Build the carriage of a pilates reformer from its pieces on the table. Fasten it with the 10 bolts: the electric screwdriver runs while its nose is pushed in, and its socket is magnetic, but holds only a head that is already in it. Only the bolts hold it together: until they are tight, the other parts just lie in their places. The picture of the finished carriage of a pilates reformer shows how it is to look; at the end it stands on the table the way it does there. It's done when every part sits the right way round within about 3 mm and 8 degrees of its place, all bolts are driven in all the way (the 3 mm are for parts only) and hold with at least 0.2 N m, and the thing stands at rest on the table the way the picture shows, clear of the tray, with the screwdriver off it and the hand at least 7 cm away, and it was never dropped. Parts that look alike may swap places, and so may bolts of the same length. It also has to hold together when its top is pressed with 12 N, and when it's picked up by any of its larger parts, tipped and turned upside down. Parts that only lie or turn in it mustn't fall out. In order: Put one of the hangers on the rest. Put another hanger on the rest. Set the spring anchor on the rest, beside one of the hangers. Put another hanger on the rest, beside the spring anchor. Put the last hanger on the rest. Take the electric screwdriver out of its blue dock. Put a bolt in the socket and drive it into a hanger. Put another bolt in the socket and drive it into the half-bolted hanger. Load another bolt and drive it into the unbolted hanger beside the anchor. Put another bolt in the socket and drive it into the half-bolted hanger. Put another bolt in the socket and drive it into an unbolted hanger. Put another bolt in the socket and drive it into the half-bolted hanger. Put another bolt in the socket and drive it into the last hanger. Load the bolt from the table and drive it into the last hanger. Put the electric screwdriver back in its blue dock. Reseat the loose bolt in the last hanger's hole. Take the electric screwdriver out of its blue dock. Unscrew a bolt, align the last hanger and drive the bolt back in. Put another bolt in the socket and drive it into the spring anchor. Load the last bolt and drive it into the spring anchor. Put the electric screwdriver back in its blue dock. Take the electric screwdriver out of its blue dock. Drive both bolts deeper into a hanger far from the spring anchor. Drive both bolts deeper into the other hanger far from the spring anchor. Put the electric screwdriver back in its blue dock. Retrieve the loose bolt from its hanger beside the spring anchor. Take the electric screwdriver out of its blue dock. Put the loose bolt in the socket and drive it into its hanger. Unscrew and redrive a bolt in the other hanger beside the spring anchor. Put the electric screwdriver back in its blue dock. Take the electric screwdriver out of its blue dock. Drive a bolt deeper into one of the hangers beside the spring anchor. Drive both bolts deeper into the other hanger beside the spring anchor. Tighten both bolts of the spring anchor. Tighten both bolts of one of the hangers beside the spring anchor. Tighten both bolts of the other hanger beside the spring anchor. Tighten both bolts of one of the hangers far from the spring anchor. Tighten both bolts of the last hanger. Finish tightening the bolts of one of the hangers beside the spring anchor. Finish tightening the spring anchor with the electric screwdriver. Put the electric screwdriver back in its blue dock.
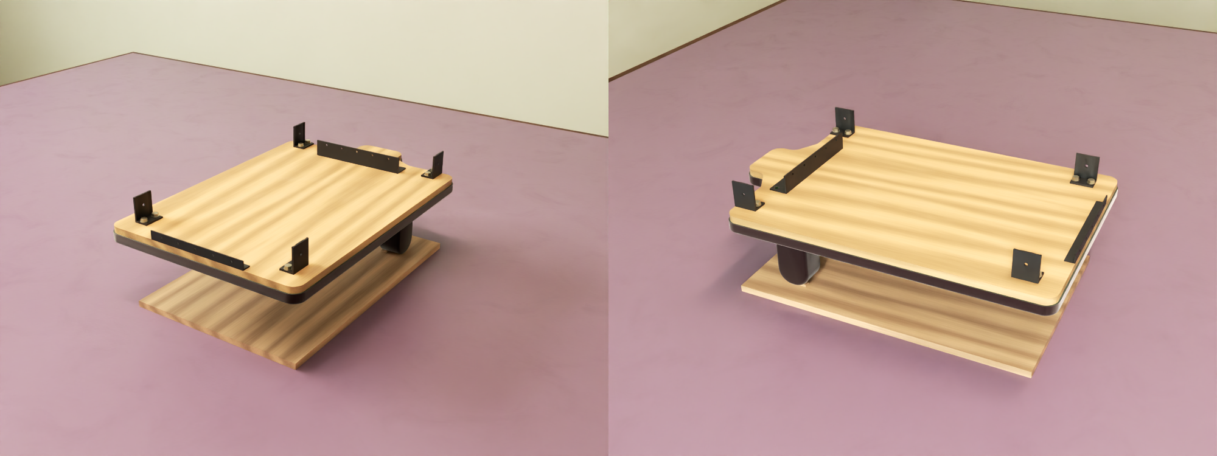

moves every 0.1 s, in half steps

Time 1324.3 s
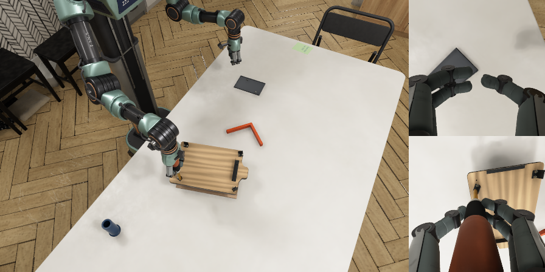C556 R464722366502600505530495595019t500478645i512514646m488513646e404668417 L526739527501600500469500595011t500514630i512486631m488486631e458688568

R498498501
hold
R500498503
hold
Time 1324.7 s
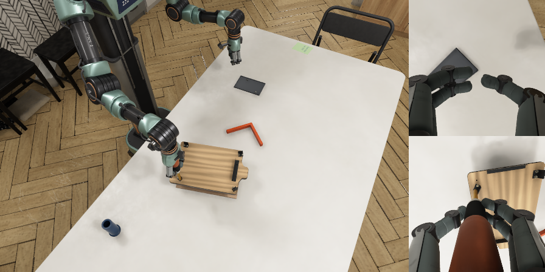C556 R464722365502600505530495595019t500478645i512514646m488513646e404668417 L526739527501600500469500595011t500514630i512486631m488486631e458688568

hold
hold
R500498503
hold
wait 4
